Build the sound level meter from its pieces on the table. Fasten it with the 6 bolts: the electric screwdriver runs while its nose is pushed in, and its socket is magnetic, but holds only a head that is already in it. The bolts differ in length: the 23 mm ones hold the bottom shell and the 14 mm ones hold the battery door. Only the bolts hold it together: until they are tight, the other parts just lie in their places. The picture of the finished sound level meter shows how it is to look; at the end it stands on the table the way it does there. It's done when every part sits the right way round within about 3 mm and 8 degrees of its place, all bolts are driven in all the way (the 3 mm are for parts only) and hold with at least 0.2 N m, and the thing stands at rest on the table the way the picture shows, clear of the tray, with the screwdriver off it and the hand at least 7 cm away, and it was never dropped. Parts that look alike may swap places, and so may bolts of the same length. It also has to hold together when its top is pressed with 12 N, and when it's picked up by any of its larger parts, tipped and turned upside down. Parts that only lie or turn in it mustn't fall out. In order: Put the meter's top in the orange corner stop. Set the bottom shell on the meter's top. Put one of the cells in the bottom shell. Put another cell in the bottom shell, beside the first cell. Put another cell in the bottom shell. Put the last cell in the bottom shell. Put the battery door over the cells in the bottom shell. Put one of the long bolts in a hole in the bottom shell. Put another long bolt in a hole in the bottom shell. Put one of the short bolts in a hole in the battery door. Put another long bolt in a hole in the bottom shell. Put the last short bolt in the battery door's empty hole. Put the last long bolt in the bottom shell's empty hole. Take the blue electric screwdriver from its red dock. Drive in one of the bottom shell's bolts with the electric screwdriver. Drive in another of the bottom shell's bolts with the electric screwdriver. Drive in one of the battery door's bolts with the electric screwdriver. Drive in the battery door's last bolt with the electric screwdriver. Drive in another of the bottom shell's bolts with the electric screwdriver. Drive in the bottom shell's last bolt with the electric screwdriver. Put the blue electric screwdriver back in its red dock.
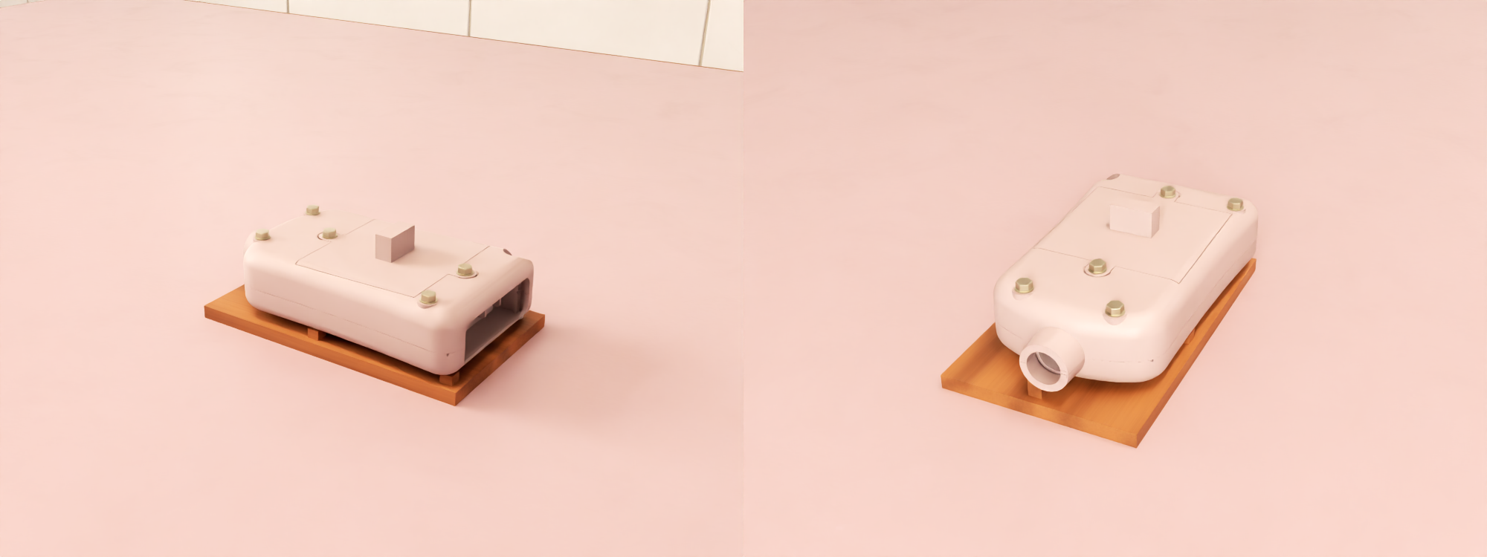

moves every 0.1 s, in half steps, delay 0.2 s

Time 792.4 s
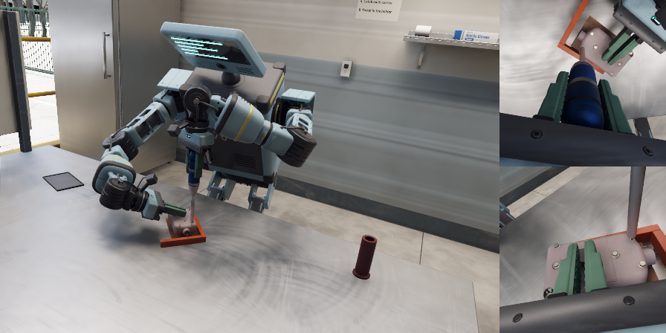C520 R463637506587537534537499407007e394607561 L469599493499600499433500574033e541573504

L498508500
L498512500
hold
L500508500
L500508500
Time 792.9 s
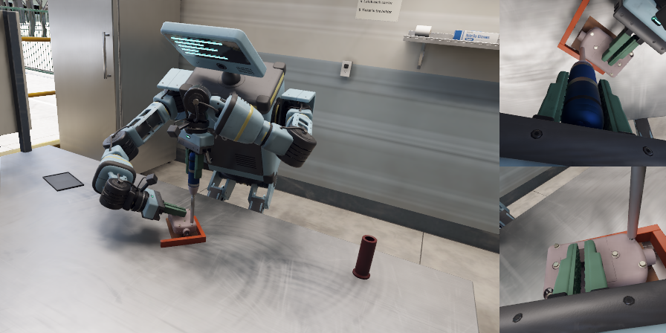C520 R463637506587537534537499407007e394607561 L469600493499600499433500574033e540574504

L500510500
hold
hold
L500510500
hold
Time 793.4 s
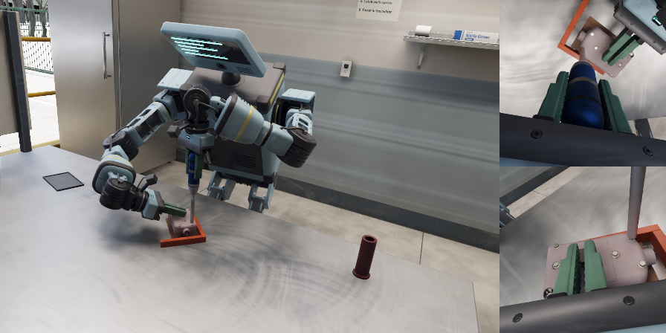C520 R463637506587537534537499407007e394607561 L469600493499600499432500574033e540574504

hold
L500510500
hold
hold
hold
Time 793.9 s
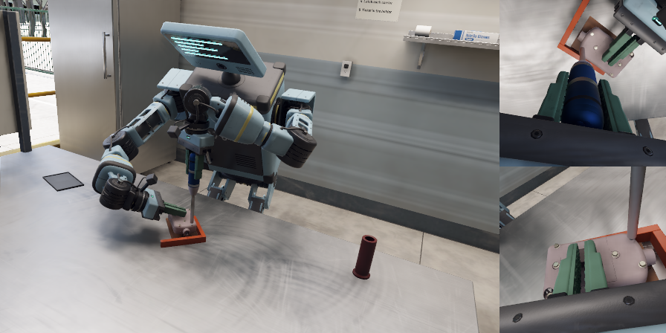C520 R463637506587537534537499407007e394607561 L469600493499600499432500574033e541574504

hold
hold
Le487534503
hold
L498510500
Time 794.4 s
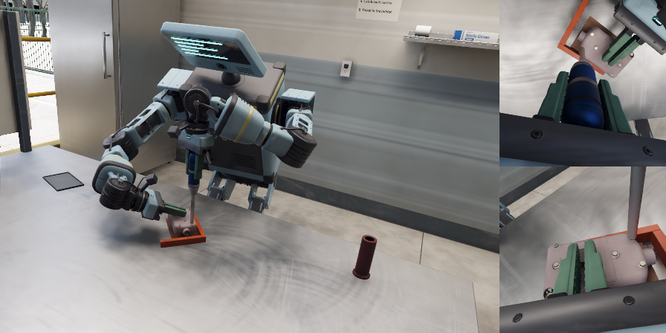C520 R463637506587537534537499407007e394607561 L469600493499600499433500574033e540576504

L498510498
hold
hold
hold
hold
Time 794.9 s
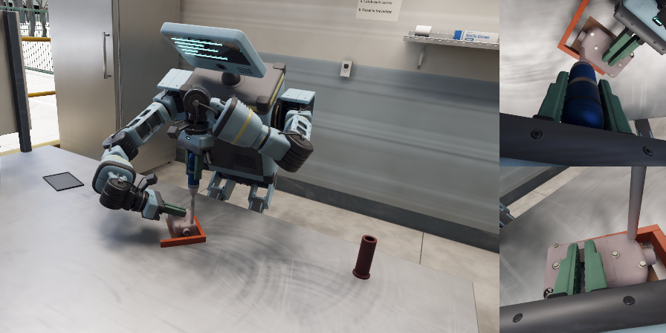C520 R463637506587537534537499407007e393607561 L469600493499600499433500574033e539578504

hold
L500512500
hold
L498510498
hold
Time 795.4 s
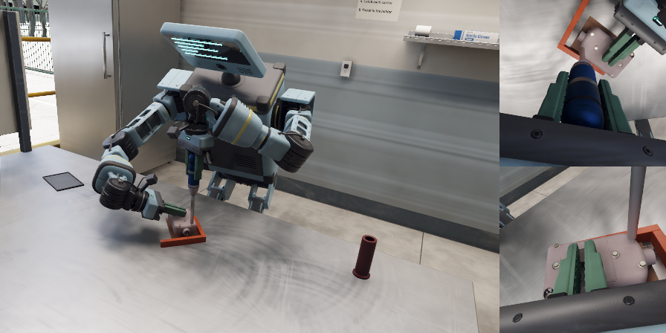C520 R463637506587537534537499407007e393607561 L469601493499600499433500574033e539578504

hold
L500510500
hold
hold
hold
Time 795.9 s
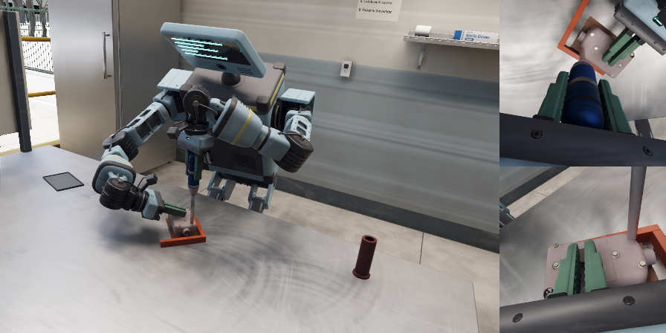C520 R463637506587537534537499407007e393607561 L469601493499600499433500574033e539578504

L498512500
hold
hold
hold
hold
